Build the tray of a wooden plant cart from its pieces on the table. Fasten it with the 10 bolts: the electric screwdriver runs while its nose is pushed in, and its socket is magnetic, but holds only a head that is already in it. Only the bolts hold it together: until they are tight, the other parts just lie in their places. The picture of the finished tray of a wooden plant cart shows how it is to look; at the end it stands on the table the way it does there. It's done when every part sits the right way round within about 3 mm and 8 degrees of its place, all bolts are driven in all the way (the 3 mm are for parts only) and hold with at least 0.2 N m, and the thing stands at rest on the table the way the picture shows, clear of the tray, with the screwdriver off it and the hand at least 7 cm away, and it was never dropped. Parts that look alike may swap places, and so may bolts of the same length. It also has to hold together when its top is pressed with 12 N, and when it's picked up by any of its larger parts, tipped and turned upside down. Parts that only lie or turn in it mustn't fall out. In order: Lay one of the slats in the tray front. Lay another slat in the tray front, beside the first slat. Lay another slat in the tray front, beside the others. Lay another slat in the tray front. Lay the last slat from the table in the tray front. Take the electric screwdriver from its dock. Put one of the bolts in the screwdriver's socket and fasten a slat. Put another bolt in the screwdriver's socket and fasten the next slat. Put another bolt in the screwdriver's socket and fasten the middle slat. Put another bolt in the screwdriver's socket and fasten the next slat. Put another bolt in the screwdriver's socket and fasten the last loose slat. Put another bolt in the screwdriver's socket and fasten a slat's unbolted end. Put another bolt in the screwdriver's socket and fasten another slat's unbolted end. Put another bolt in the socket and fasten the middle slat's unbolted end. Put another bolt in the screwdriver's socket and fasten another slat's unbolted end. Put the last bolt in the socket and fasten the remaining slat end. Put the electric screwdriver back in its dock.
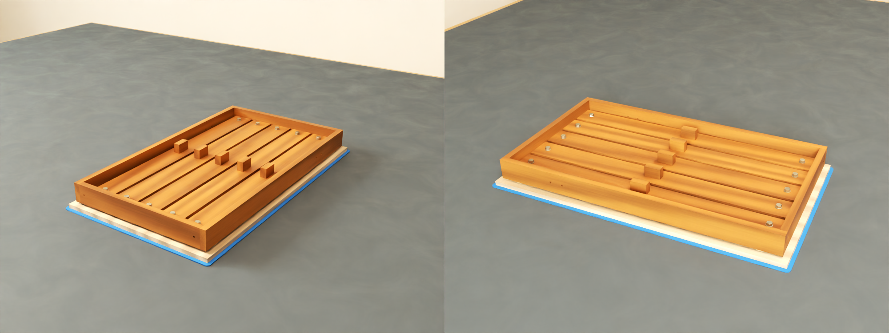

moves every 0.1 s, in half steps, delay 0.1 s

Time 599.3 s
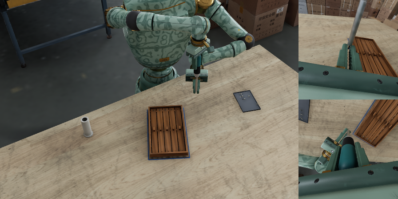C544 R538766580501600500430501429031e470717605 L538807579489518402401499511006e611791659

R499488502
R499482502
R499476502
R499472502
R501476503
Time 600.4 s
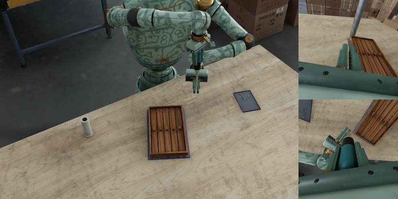C544 R538760580501600500430501429031e471715608 L538807579489518402401499511006e611791659

hold
hold
hold
hold
hold
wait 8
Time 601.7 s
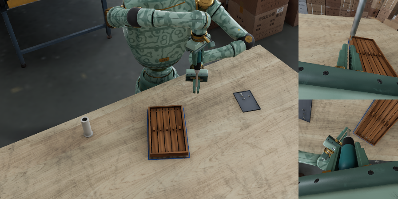C544 R538760580501600500430501429031e471715608 L538807579489518402401499511006e611791659

hold
hold
hold
hold
hold
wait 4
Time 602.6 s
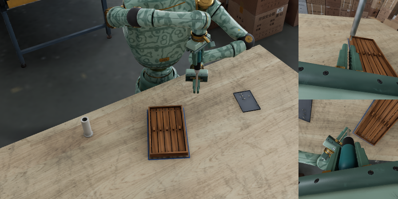C544 R538760580501600500430501429031e471715608 L538807579489518402401499511006e611791659

hold
hold
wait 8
R494504504 L503500508
R487514505 L509502515503500499500
R476528505 L521506521511500500500
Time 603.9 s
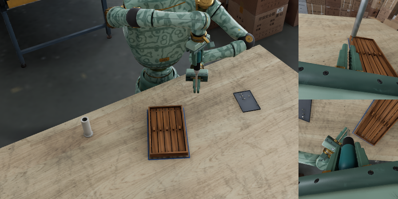C544 R537761580501600500430501429031e470715607 L538807580489518402401499511006e611791660

R468540503 L535510520517498501500e530472520
R458554505 L554516516525498503500
R451564506 L570522514534498502500
R448568507 L582522513540498503500
R446568508e441540471 L590522510545496503500
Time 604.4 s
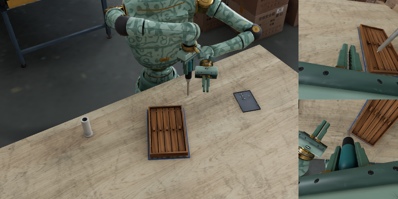C544 R527776581501600500430501429031e457719600 L553811585490540409401495509006e620781667

R450560508 L593524509545494503500
R457548507 L591524508545494503500
R469536506 L593524509546494501500
R481520503 L591524508546494501506
R490508502 L587526511546494501500
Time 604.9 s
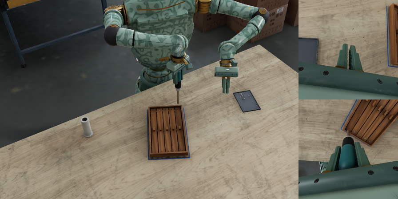C544 R515791583501600500430501429031e444728594 L578818587493573433400491501008e630763676

L589524512546492501500
L589526512547492499500
L588528513547492499500
L584532514545492498500
L578534513543492497500
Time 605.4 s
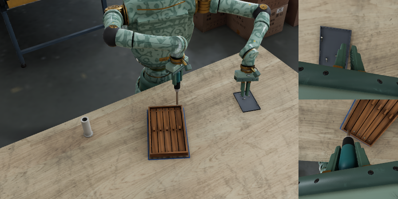C544 R515792583501600500430501429031e443728594 L603825589496595469401493490012e630757674

L567534513538492498500
L552530510532494497500
L536524507523496497500
L524516504514498498500
L514508502507498499500
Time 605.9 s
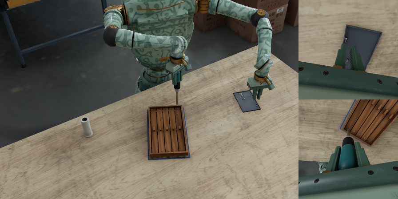C544 R515792583501600500430501429031e443728594 L618833591498600498401497484012e625758663

L504502502
hold
hold
hold
hold
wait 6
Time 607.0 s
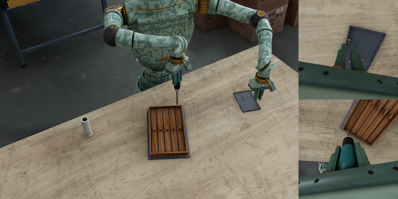C544 R515792583501600500430501429031e443728594 L619834591498600500401498483012e624759661

hold
hold
hold
hold
hold
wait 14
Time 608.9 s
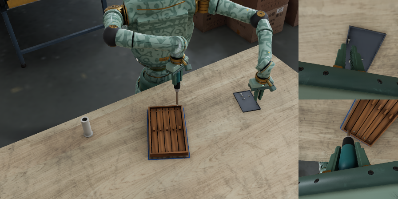C544 R515792583501600500430501429031e443728594 L619834591498600500401498483012e624759661

hold
hold
hold
hold
hold
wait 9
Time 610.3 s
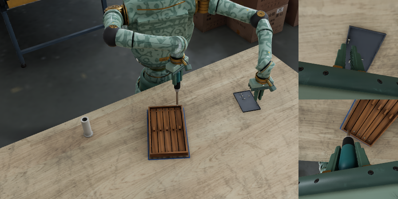C544 R515792583501600500430501429031e443728594 L619834591498600500401498483012e624759661

hold
hold
hold
hold
hold
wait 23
